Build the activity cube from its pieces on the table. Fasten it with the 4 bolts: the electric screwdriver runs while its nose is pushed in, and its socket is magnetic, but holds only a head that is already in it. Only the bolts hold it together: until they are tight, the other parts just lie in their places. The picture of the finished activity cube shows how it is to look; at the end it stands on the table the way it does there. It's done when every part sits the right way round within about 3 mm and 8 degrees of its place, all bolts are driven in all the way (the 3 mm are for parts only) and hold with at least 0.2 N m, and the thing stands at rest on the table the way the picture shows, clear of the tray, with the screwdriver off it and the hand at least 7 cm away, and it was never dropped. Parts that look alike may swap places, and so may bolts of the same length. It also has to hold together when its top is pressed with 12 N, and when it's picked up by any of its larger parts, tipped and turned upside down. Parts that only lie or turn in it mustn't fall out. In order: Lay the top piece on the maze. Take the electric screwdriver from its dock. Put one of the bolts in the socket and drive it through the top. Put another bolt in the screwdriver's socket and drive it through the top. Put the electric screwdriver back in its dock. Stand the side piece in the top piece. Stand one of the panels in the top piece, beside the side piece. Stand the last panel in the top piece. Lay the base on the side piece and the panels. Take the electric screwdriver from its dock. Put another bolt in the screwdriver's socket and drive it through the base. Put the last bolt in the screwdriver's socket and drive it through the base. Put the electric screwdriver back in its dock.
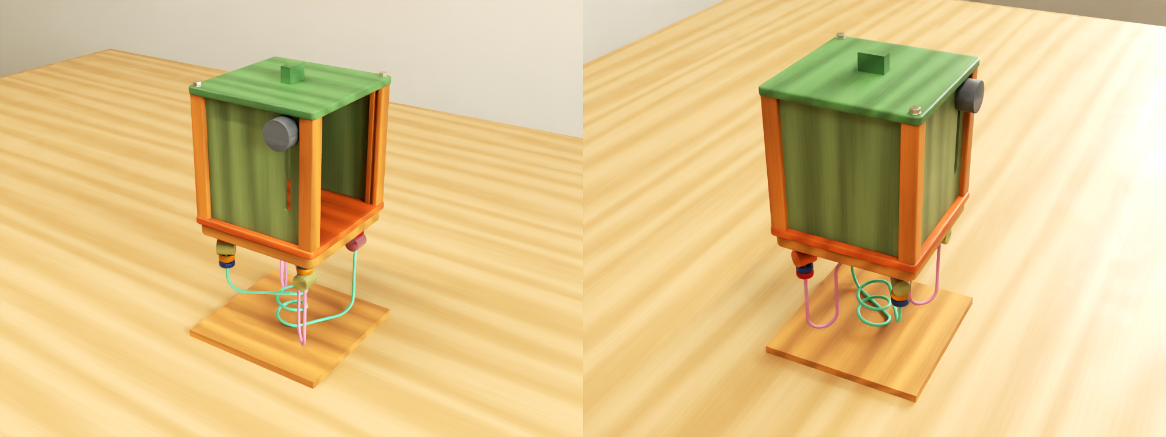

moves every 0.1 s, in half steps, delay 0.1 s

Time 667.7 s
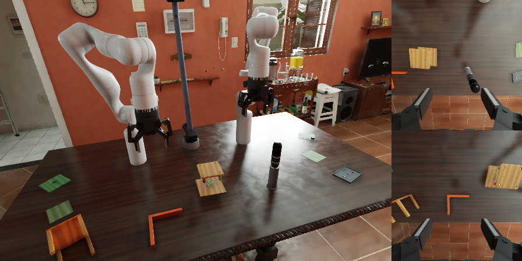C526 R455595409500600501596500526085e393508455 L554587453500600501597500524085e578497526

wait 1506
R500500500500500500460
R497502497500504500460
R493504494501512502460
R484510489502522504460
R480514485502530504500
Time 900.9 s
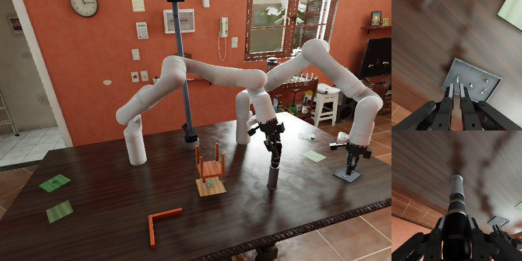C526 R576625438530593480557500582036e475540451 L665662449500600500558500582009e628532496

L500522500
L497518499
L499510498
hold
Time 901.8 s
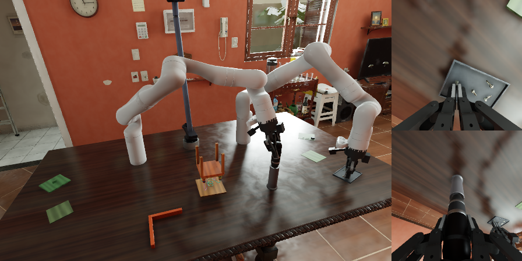C526 R576625438530593480557500582036e475540451 L665667449500600500558500582002e630535495

hold
L500504500
hold
hold
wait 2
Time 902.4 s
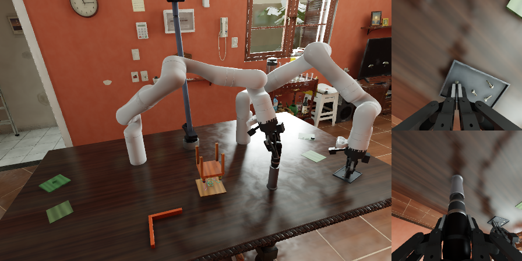C526 R576625438530593480557500582036e475540451 L665667449500600500558500582002e630535495

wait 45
R500498500 L500500500
R500484500 L501488502
R500466500 L501470502
R500442500 L497448499498498501500
R501428502 L488438498499494503500
R501428502 L462440499497488508500
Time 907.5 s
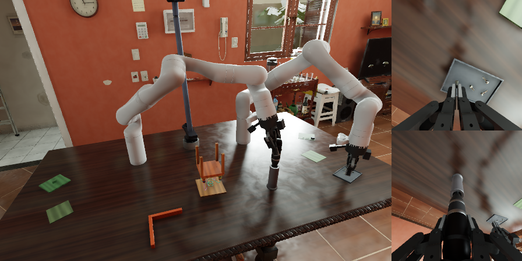C526 R576620438530593480557500582036e475538452 L665661449500600500557500582002e628532497

R503430501 L433446496493480514500
R503432501 L411456497490474517500
R502432499 L404458500489470520500
R499434498 L402460499489468520500
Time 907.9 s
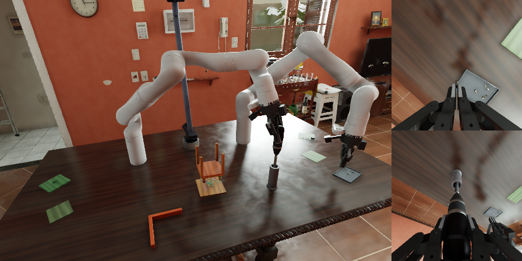C526 R576605438530593480557500582036e475535456 L652650448492600495545508589002e623523503

R497434499 L403462498490468522500e465460535
R489430496501502497500 L401464497490470522500
R479428492504504494500 L401464497493472523500
R454432481508508488500e434460470 L401464497493472525500
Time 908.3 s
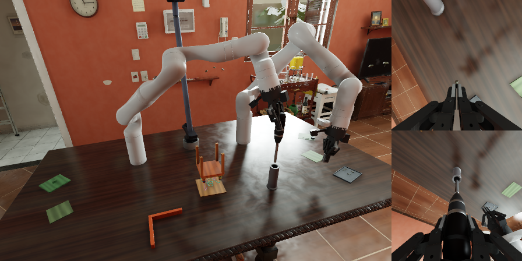C526 R575592438530593480557499582036e475533460 L631641448480597484522520595002e616514511

R432442475513510485500 L403462498493470525500
R415448470518512481500 L401462497493472525500
R408446475520512480500 L401462497496472526500
R405446472520512480500 L402462499497472528500
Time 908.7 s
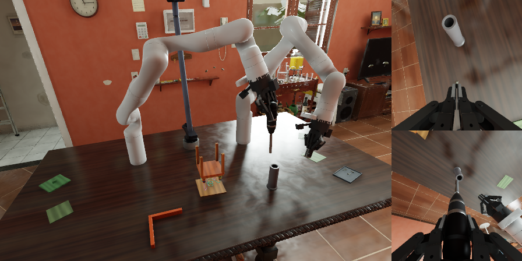C526 R562579433538591485562487577036e456523452 L610633446469591475498526597002e609508518

R405448472521512482500 L403460497497474528500
R404450470523512483500 L403462497497474528500
R407450477523512483500 L401462497498474529500
R412454479521512484500 L401462497498474531500
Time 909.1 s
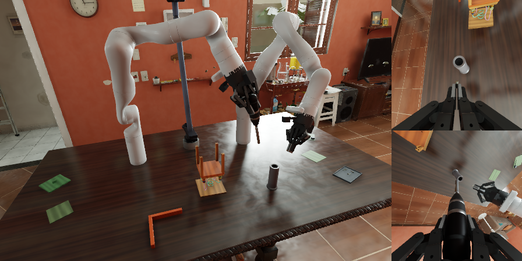C526 R543569428550587493566468568036e428513448 L590625446458584466474525593002e602503525

R420460482520510485500 L401462497500476530500
R438470483515508489500 L403462498500478530500
R458478488512504493500 L404458500500478530500
R479490496 L405460498501478532500
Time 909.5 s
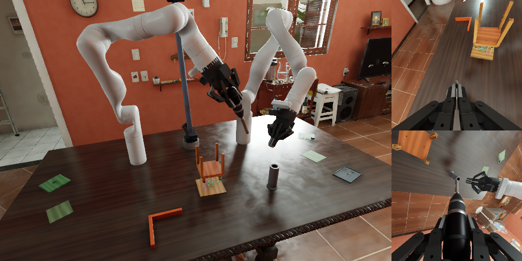C526 R526560424558581500566453558036e408510449 L569616445448574458453516587002e596500530

L406462495500480530500
R500500500 L423464494500484524500
L442464492501488517500
L465466489
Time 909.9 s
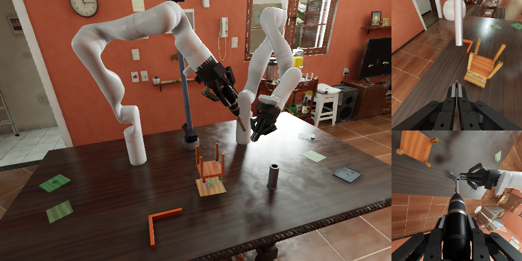C526 R524559423559581502566450556036e405510449 L551608444441563451439504579002e590498534

R500498500 L478472490
L492482492499500503500
hold
hold
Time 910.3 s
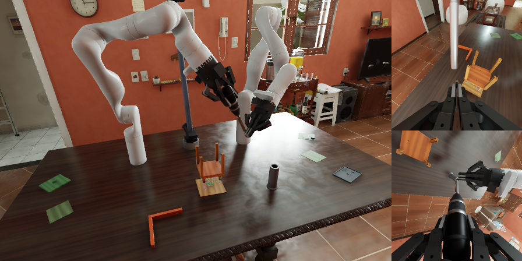C526 R524559423559581502566450556036e405510449 L545602443439561449437501577002e586496536

hold
hold
hold
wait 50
L498496496
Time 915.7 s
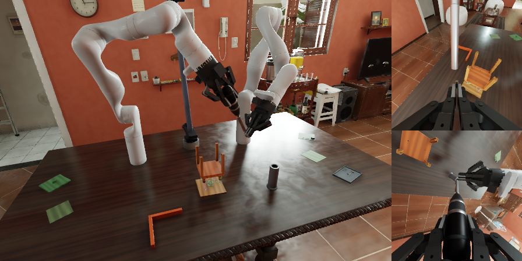C526 R524559423559581502566450556036e405510448 L546602442439561449436501577002e586497536

L496490491498500501500
L495488489
L496488491498500501500
L495490493
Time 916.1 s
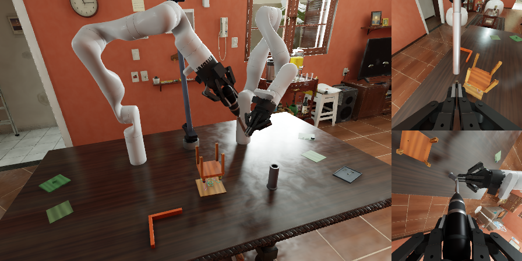C526 R524559423559581502566450556036e405510448 L545600441439560449436501577002e586496536

L496490495
L496490495
L497488497498500501500
L497490497
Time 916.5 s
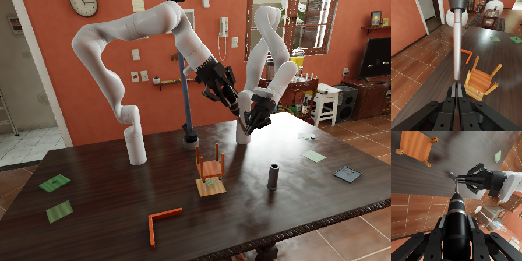C526 R524559423559581502566450556036e405510448 L544598440439560448437502577002e585496537

L496492495
hold
L497496499
hold
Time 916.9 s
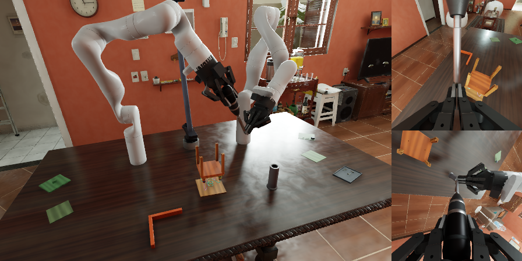C526 R523559423559581502566450556036e405510449 L543597439439559448437502577002e584496537

hold
hold
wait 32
R500500500503506501500
R501500502509522507500
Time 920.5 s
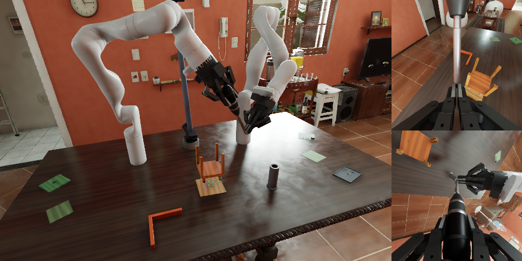C526 R523559423559580502566450556036e405510449 L543597439439559448437502577002e584496537

R501500502516536513500 L497496499
R502500504518544516500
R501498502519546518500 L499498498
R501498502521544517500
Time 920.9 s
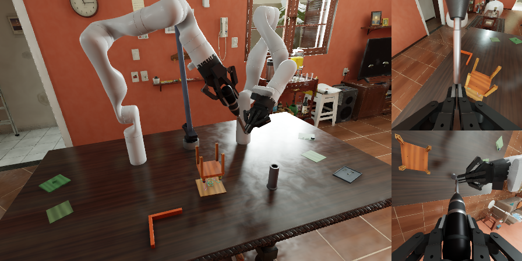C526 R523559423551586497582452531036e411508453 L543597439439559448436502577002e583496538

R501498502514534511500
R502500504499500498500e494508485
R501498502486468489500
R499500498481454482500e442526451
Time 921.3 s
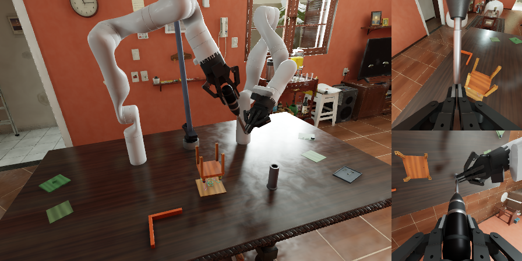C526 R524559424547588495587455519036e417507454 L543597439439559448437502577002e584496538

R499500498481450482500
R500498500479450481500
R500500500480450480500
R501500502480450480500
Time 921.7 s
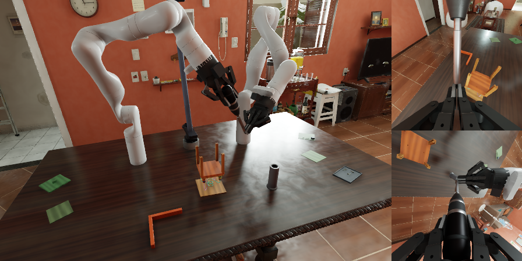C526 R523559423559581501567450555036e405512446 L543597439438559448437502577002e584496537

R501500502481450482500e471560428
R501500502479450483500e480580413
R501500502482454484500e489586415
R500500500491472489500
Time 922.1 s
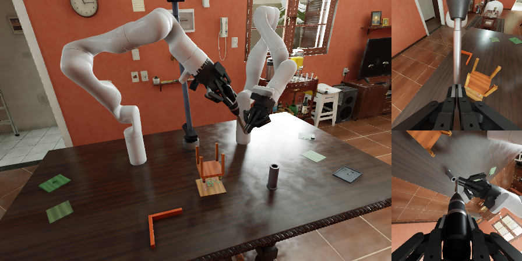C526 R523559423567574511536455582036e399524432 L543597439438559448437502577002e584496538

hold
hold
hold
hold
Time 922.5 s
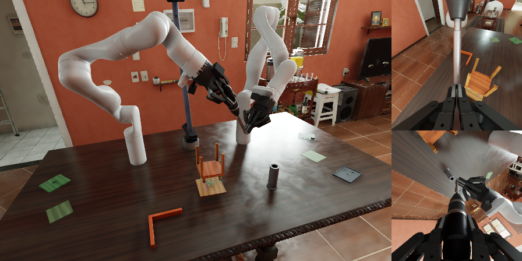C526 R523559423568572514528456586036e398530426 L543597439438559448437502577002e584496538

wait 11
R500500500
hold
hold
hold
hold
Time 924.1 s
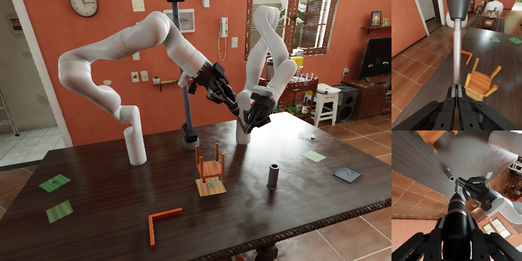C526 R523559423568572514528456585036e398530426 L543597439438559448437502577002e584496537

hold
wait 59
L500500500500500500506
L500502500
hold
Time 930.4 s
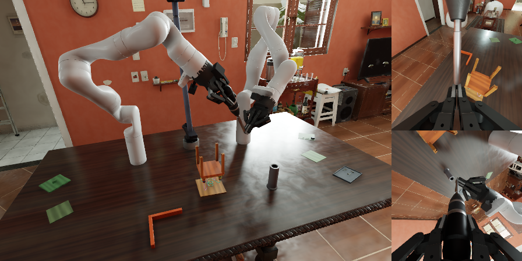C526 R524559423568572514528456585036e398530426 L543597439438559448437502577002e584496537

hold
hold
L505496507
L515490515
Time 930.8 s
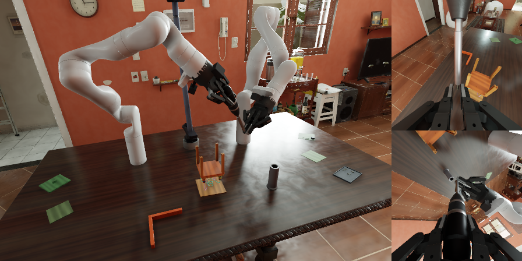C526 R524559423568572515528456585036e398531426 L543597439438559448437502577012e584496537

R497498503498500501500 L525486522501502502500
R494500511493498505500 L528484529498506505500
R487502525488496512500 L515492520497510508500
R482504538482496519500 L493506503496514511500
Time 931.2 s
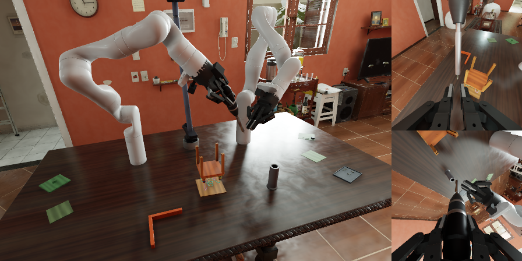C526 R523560425566574513528459587036e398529427 L548594444436557449438502579012e582495540

R477506552475494524500 L471518489495518513500
R473506562470490531500 L462524482493520514500
R468512562469490533500 L455528478492522517500
R469518559472490532500 L449532474491524519500
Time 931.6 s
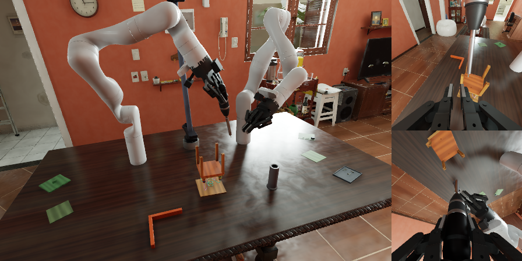C526 R518561436550586501529482594036e403519437 L542598442425549456449500586012e595499531

R475534543478492525500 L445532474489526520500
R484548529487494516500e517490514 L445532474487526521500
R490562513495498509500 L449530474489522520500
R496562506499498503500 L454530474492518517500
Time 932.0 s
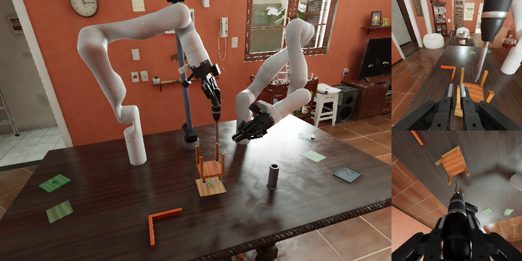C526 R513569444536593491526499597036e409512446 L531604437412534468466501594012e614513511

R498562501 L461530480494514511500
R499562498 L468532486497508508500
R498562501 L474530491
R499562503 L480528494498500501500e500524470
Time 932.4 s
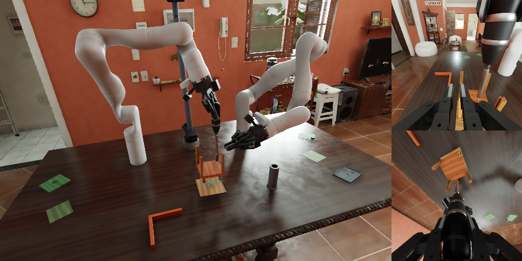C526 R513583444536593491525500597036e408514443 L523611433407526475474501597012e622528495

R498554501 L486522497
R499542498 L495516498
R500522500 L500512500
R500508500 L500512500
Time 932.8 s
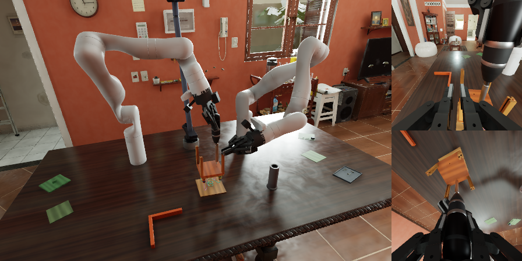C526 R513594444536593491525500597036e408516441 L521615432407525475474502597012e622532490

L502510499
hold
hold
hold
hold
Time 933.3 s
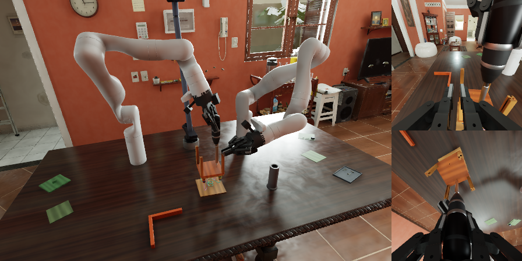C526 R513594444536593491525499597036e408516440 L521615432406524475474502597012e623533489

hold
hold
hold
hold
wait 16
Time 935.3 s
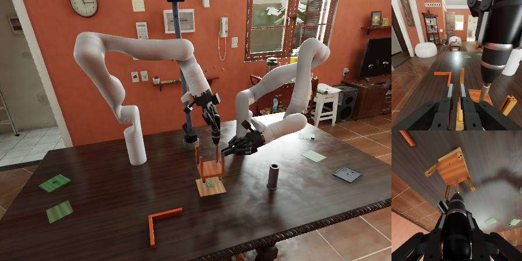C526 R513594444536593491525499597036e408516440 L521615432406524475474502597012e623533489

hold
hold
hold
hold
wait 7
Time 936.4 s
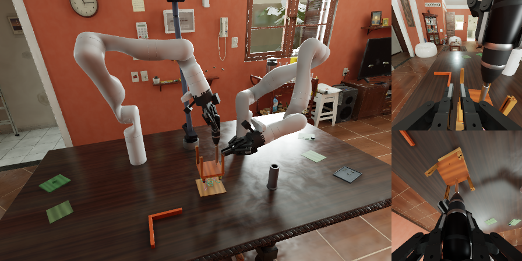C526 R513594444536593491525499597036e408516440 L521615432406524475474502597012e623533489

hold
hold
hold
hold
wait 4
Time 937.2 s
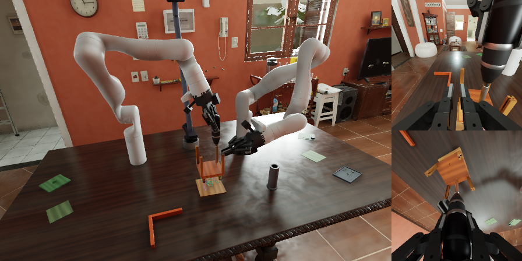C526 R513594444536593491525499597036e408516440 L521615432406524475474502597012e623533489

hold
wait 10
R500502500
R500504500
R500506500
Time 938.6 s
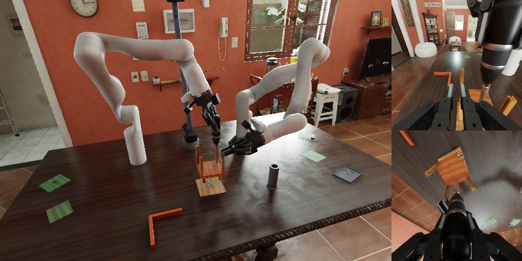C526 R513595444536593491525500597036e408516440 L521615432406524475474502597012e623533489

R500504500
R500506500
R500504500
R499504498
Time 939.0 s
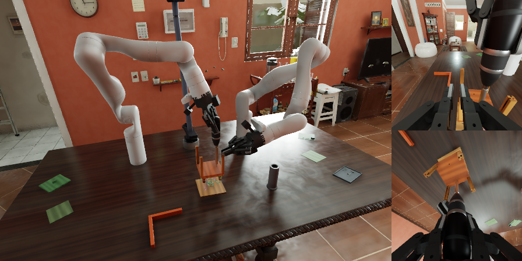C526 R513596444536593491525499597036e408517440 L521615432406524475474502597012e623533489

R497504499
hold
hold
hold
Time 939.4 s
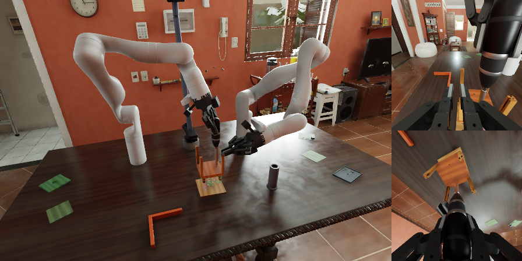C526 R513598444536593491525499597036e408517439 L521615432406524475474502597012e623533489

hold
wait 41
R500500500
R500506500
R501510502
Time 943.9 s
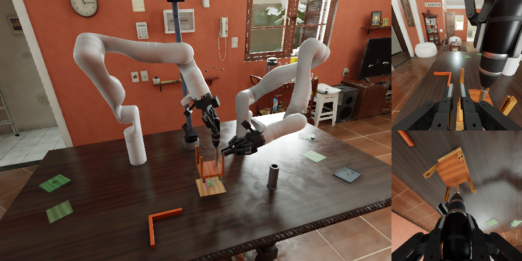C526 R513598444536593491525499597036e408517439 L521615432406524475474502597012e623533489

R501512502498500501500
R501510502
R500514500
R499512498
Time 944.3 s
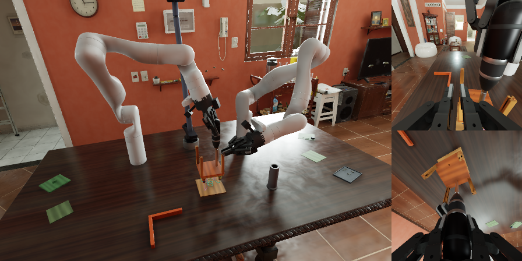C526 R513599444535593490525500597036e409517440 L521615432406524475474502597012e623533489

R498512496
R497512497
R497512499
R497512499
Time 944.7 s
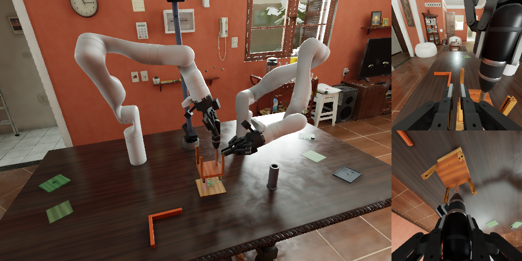C526 R513600444536593491525500597036e409517439 L521615432406524475474502597012e623533489

hold
R497514499
hold
hold
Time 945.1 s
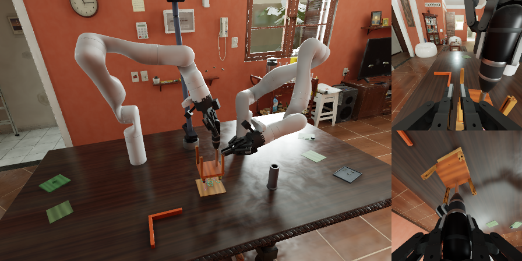C526 R513600444535593491525500597036e409517439 L521615432406524475474502597012e623533489

R499516498
hold
R497516497
R497516497
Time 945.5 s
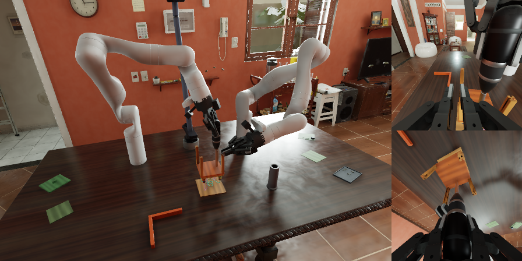C526 R513600444535593491525500597036e409517439 L521615432406524475474502597012e623533489

hold
hold
R497516499
hold
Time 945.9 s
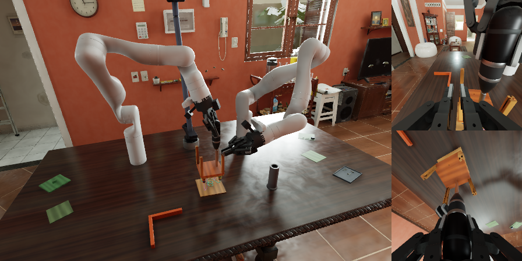C526 R513600444535593491525500597036e409517439 L521615432406524475474502597012e623533489

hold
hold
hold
hold
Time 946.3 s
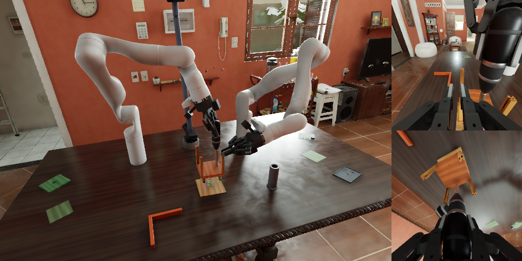C526 R513600444535593491525500597036e409517439 L521615432406524475474502597012e623533489

hold
hold
hold
hold
